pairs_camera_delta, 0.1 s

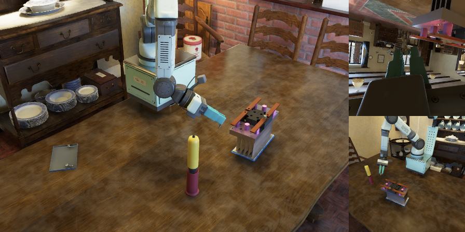R 159 10 1206, 86 50 12, 3 -28 96, 13. Camera 877, 0 -84 -55

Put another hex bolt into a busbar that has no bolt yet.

position x=+42 y=-29 z=+23 rotation rx=+5.0 ry=+0.9 rz=-7.8 grip=-13
